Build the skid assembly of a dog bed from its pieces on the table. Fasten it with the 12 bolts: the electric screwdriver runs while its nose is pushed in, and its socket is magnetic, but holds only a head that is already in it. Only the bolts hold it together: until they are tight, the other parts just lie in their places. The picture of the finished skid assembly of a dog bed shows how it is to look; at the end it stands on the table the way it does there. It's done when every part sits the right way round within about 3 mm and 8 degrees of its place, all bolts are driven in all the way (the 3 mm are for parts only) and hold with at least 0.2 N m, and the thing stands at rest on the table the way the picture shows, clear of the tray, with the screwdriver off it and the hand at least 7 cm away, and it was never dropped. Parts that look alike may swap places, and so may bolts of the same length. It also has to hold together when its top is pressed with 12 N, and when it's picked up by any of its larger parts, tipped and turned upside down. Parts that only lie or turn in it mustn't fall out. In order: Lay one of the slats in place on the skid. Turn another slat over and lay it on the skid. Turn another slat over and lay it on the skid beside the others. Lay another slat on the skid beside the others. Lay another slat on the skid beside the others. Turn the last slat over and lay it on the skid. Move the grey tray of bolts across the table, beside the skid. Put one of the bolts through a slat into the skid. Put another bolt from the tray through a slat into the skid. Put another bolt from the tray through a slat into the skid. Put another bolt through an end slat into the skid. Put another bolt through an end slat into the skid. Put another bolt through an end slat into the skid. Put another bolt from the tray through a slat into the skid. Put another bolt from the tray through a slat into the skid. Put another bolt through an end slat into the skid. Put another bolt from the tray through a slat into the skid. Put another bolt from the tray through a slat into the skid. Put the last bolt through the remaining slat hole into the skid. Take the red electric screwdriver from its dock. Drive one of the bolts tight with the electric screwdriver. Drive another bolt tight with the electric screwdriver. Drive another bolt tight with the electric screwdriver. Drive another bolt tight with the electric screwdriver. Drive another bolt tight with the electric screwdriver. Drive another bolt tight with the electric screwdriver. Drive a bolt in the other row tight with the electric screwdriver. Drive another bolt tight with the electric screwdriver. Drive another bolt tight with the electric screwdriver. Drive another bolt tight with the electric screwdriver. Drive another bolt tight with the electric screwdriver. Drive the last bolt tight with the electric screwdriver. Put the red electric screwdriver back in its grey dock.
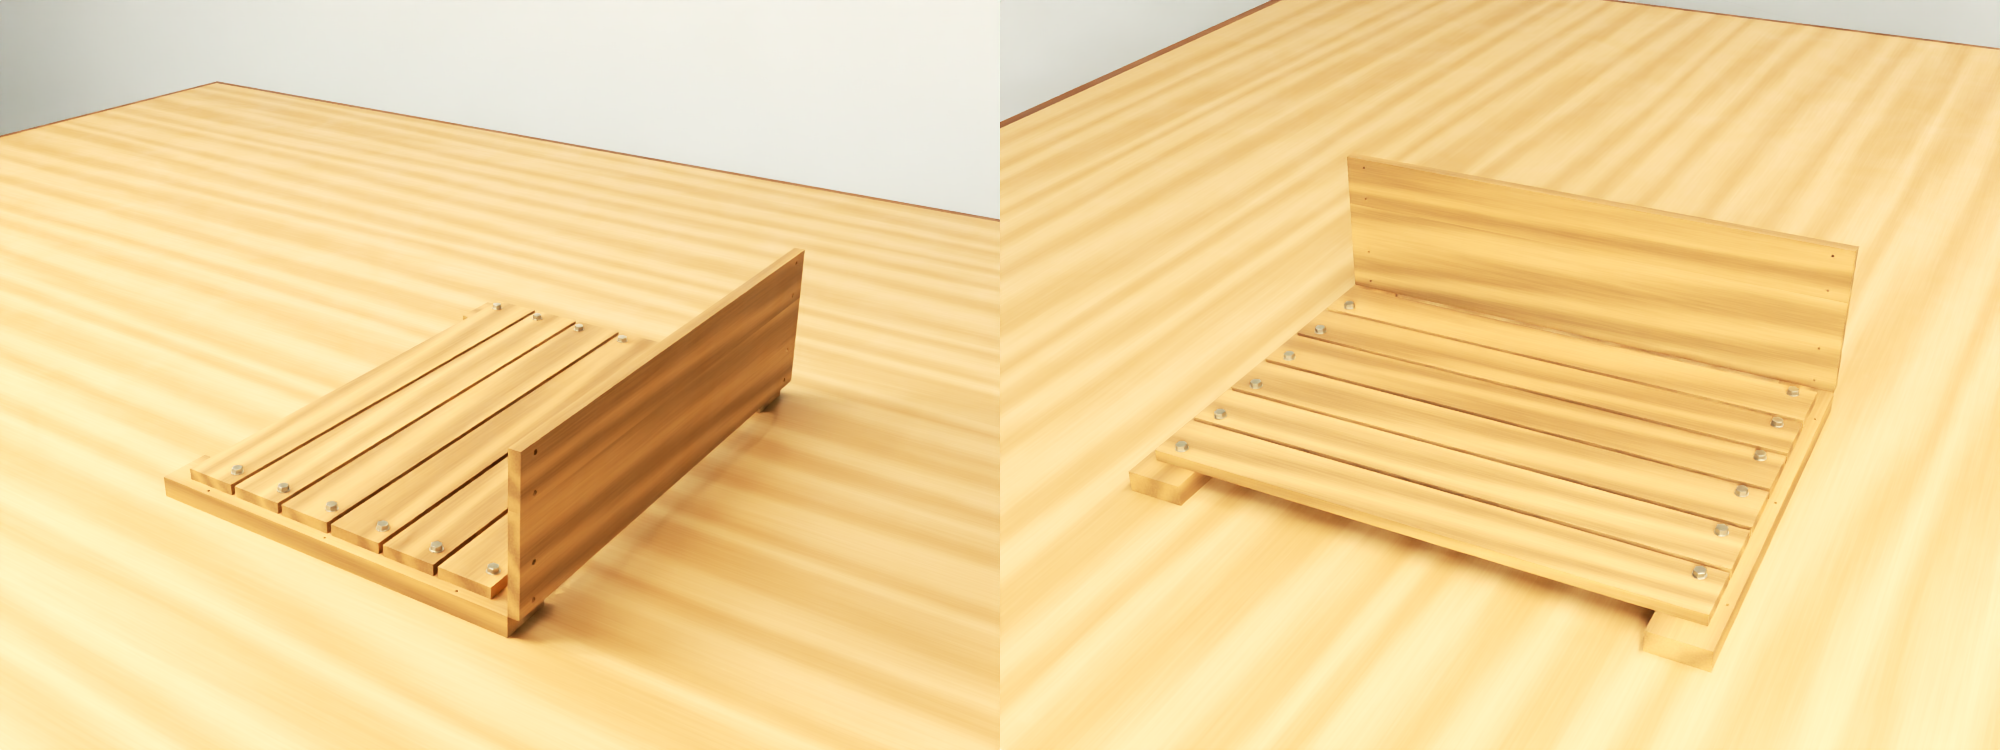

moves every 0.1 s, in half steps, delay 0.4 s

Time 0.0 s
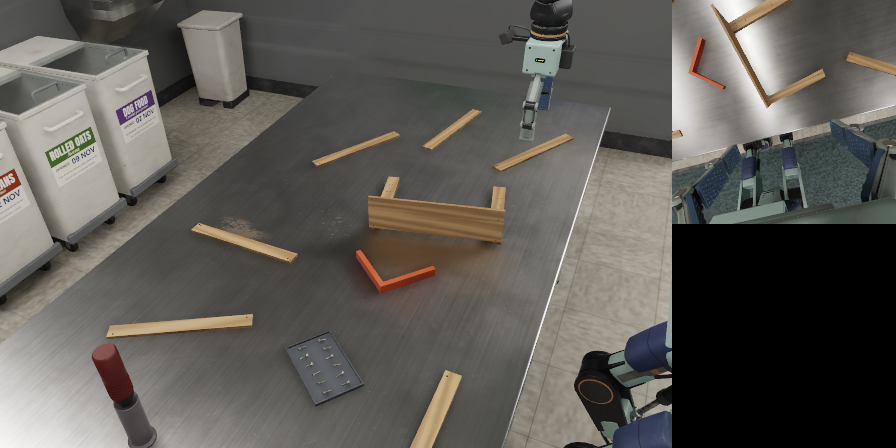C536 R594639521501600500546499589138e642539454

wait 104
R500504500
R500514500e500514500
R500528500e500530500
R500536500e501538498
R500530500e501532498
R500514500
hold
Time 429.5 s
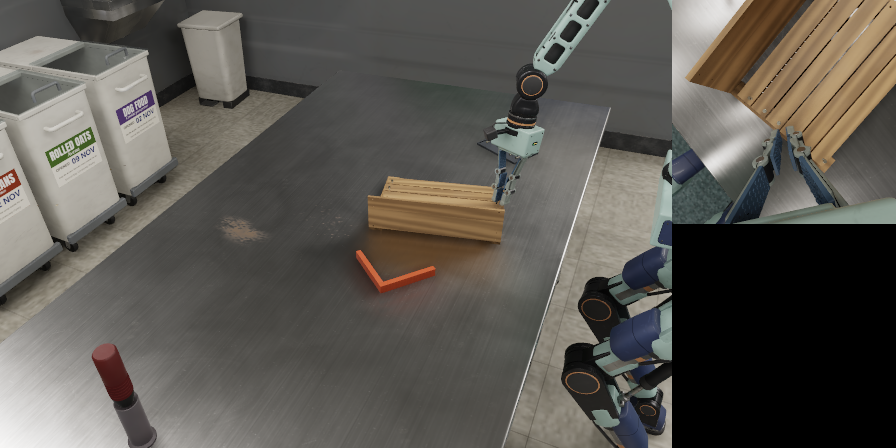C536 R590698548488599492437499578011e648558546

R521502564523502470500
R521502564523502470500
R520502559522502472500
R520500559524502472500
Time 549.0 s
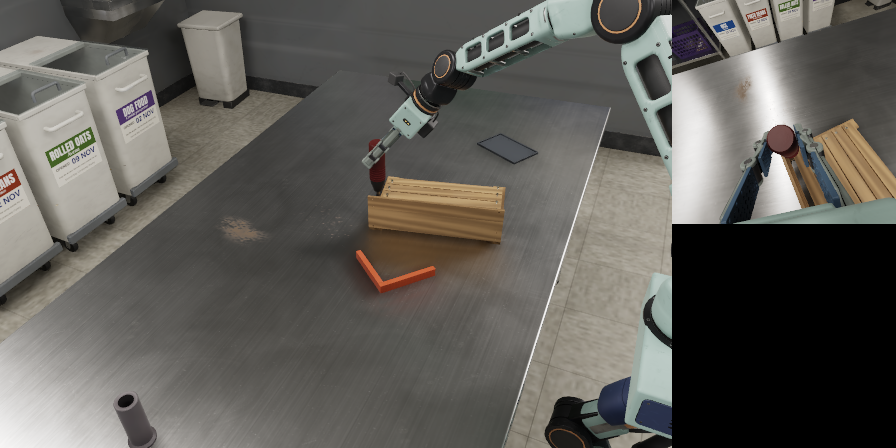C536 R513663539446579529546500589036e603566463

hold
hold
hold
hold
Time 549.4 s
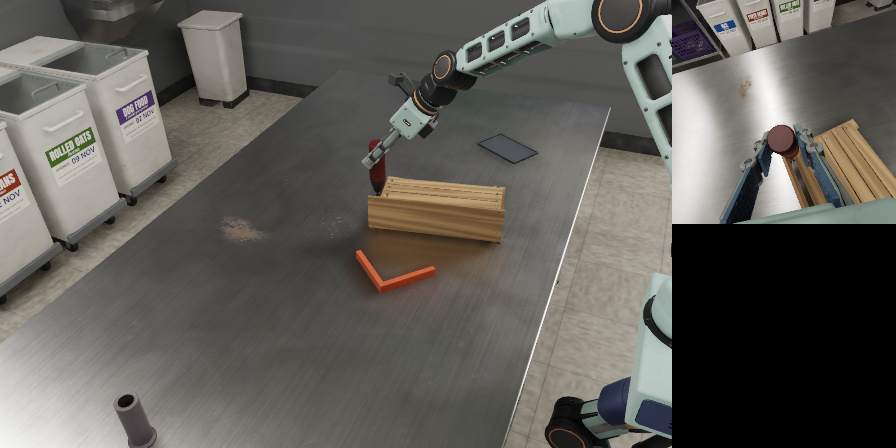C536 R513663539445579528545499589036e604566463

hold
hold
hold
hold
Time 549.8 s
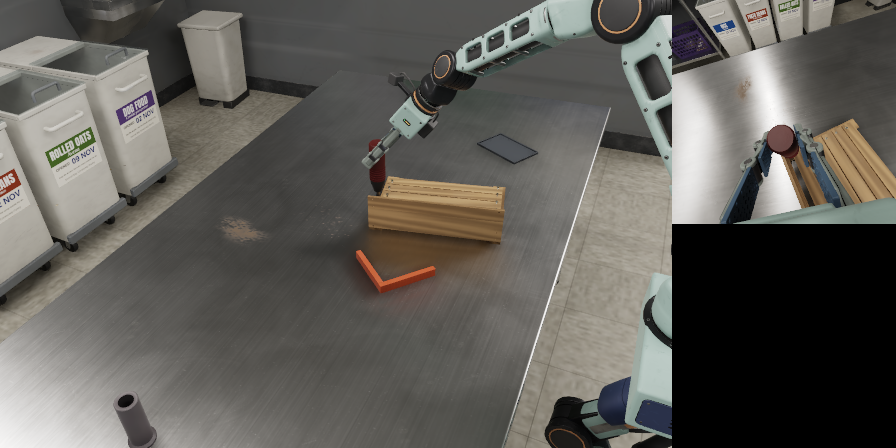C536 R513663539445579529546500589036e603566463

hold
R500514500
R502506507496500501500
R505496516489500503500
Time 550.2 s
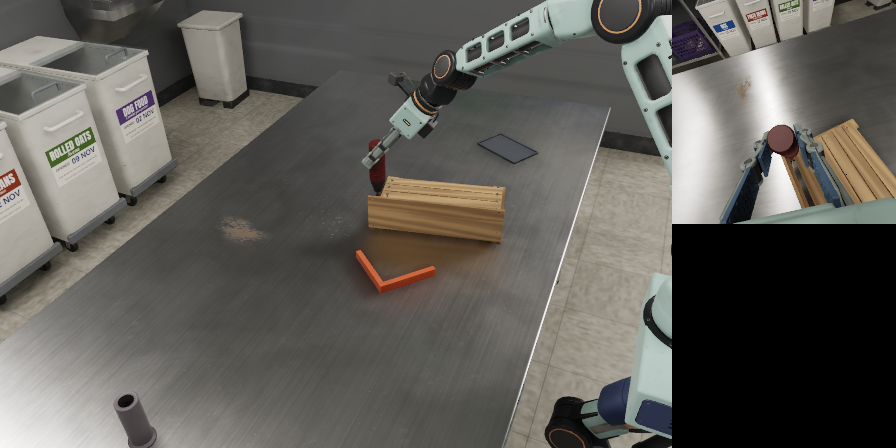C536 R513663539445579529546500589036e603566463

R508500532480500504500
R513508542474500508500
R515510549472500509500
R515514549472502509500
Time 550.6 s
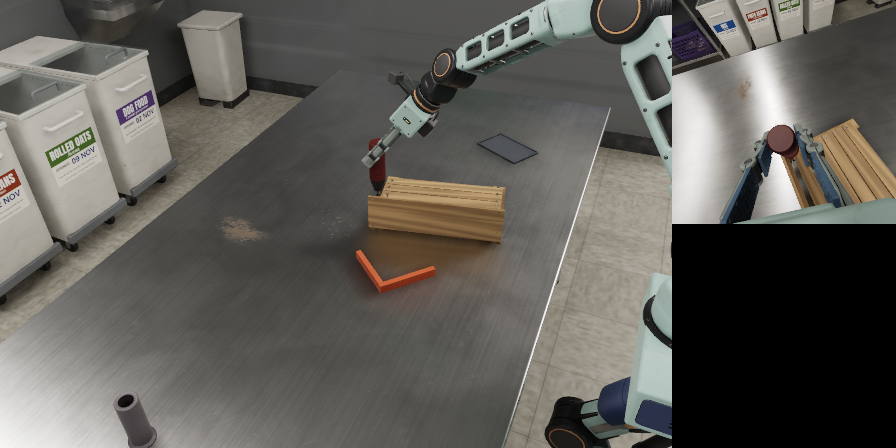C536 R513662540445579527546502589036e604566463

R511516548472502508500
R512516546474502508500
R511510537480502508500
R508502526487502506500
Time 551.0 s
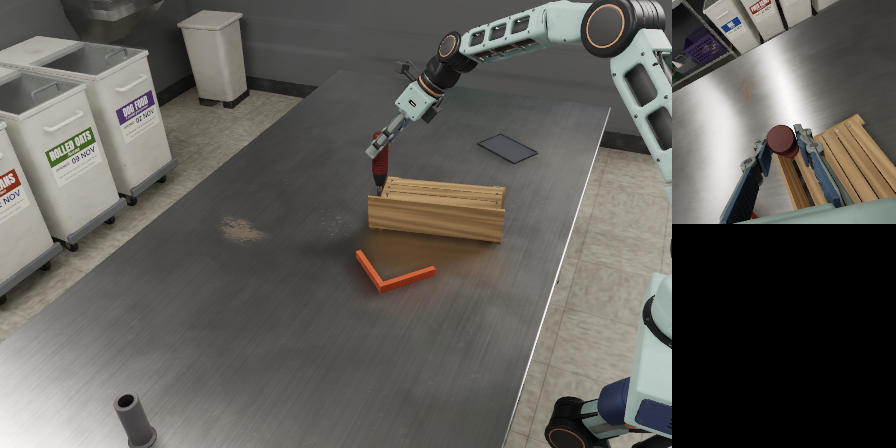C536 R516663551440580507545526586036e606580477

R504496514
hold
R501496498
hold
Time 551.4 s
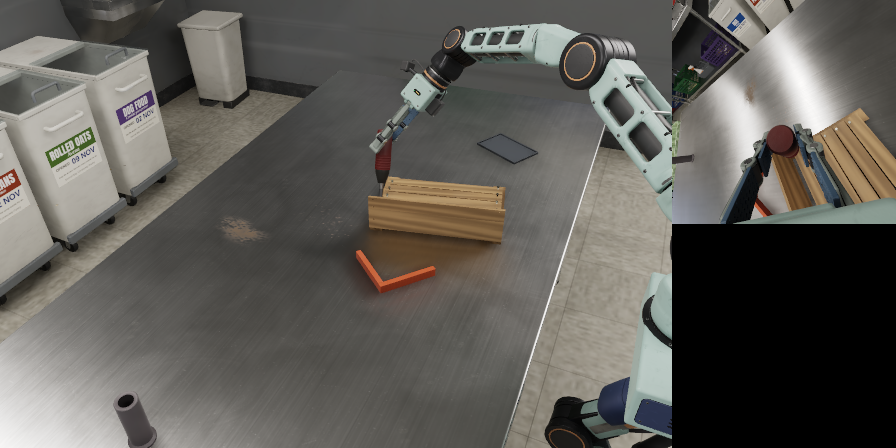C536 R519666559437577494543542579036e604598487

hold
hold
hold
hold
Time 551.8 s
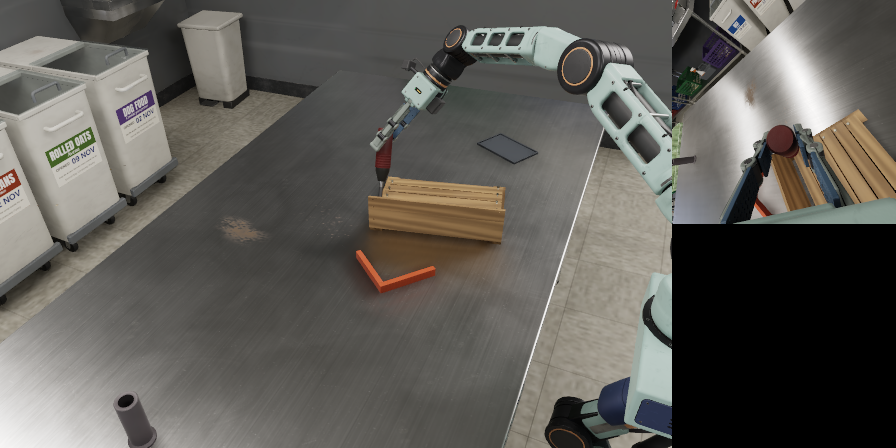C536 R519665559436577494544542579036e604598487

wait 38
R500496500
R500490500
R497484495503500499500
R493478483514500496500
R489476471526500492500
R489472463531498489500
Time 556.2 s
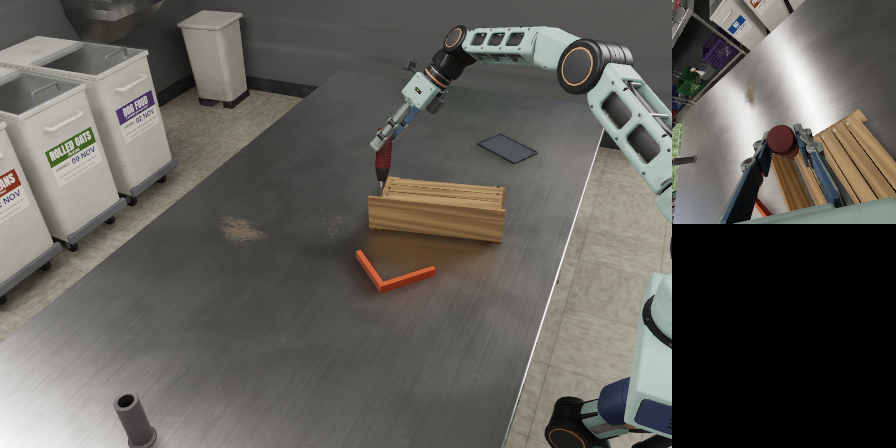C536 R519665559436577494544542579036e604598487

R489474463531498489500
R489480465530500491500
R489484465530500493500
R492490468525500494500
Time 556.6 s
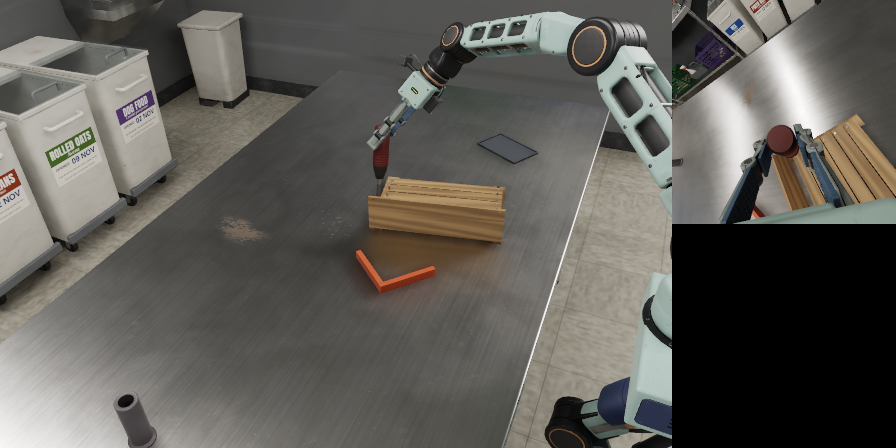C536 R516660554440580507545526585036e605582478

R495494477518500497500
hold
hold
hold
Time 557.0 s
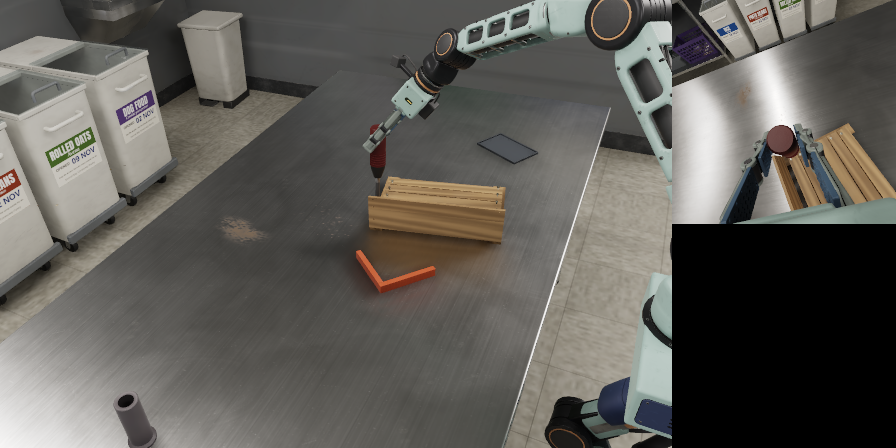C536 R514658547444579524546506589036e605571469

hold
hold
hold
hold
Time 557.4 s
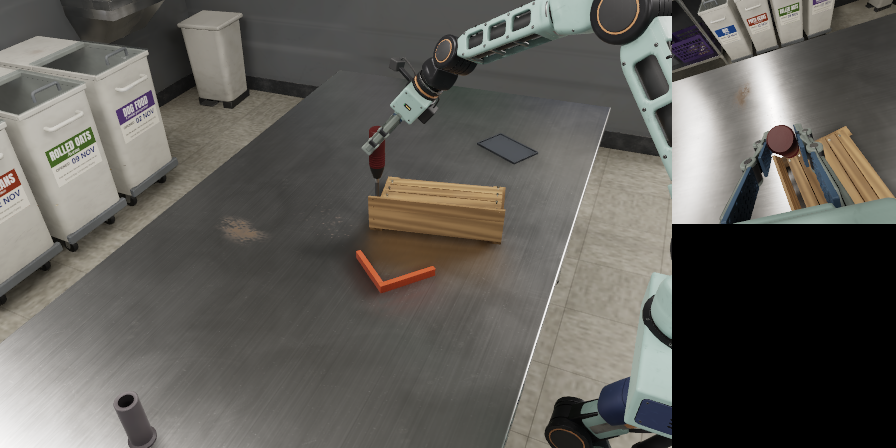C536 R514657545444578528546501589036e605567465

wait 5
R502498501
R508500503
R511502504
R511502504
R509504503501500498500
R508506503
R506506500
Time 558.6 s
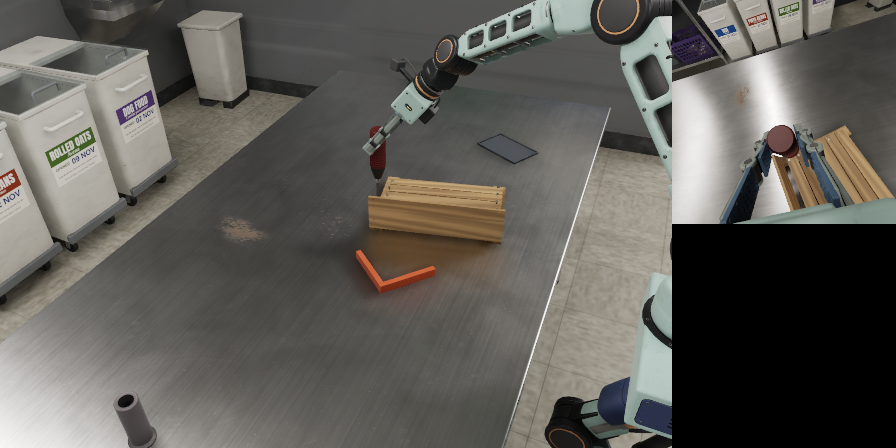C536 R515658546444578528546501589036e605567465

R504506499
R500504500
R500506500
hold
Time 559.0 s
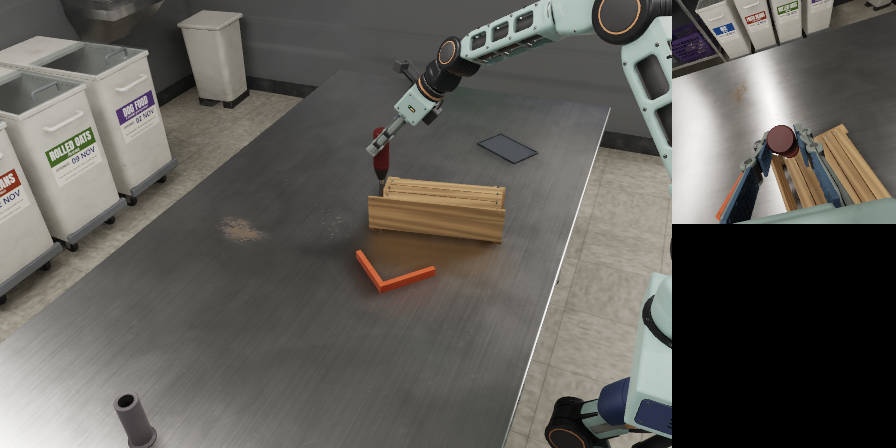C536 R516659547445579528546501589036e606568465

R500506500
R499508502
R500512500500500500500
R500514500
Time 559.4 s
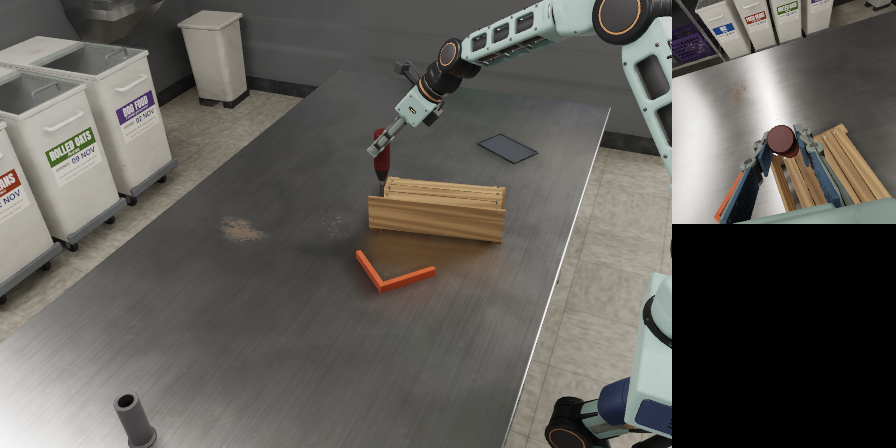C536 R517660547445578528546501589036e606568466

R500514500
hold
hold
R500510500
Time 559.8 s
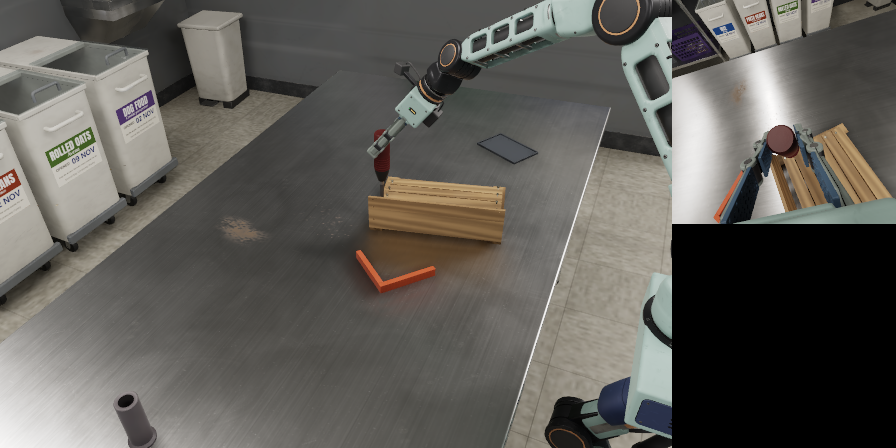C536 R516661547445578528546501589036e606568466

hold
hold
R500510500
hold
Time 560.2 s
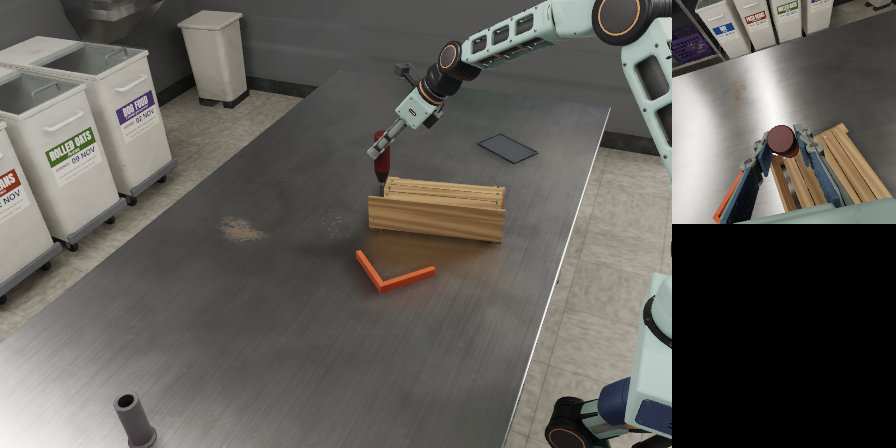C536 R517661547445578528546501589036e606569467

R500512500
hold
hold
hold
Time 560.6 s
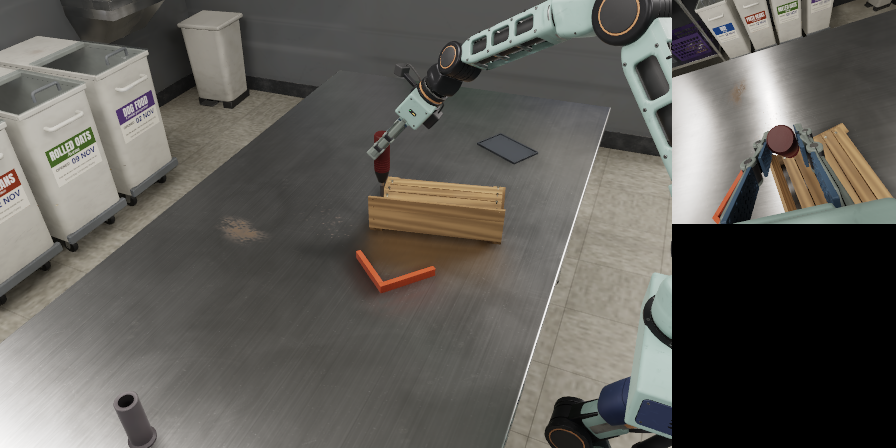C536 R517661547445578528546501589036e606569467

R500512500
hold
hold
hold
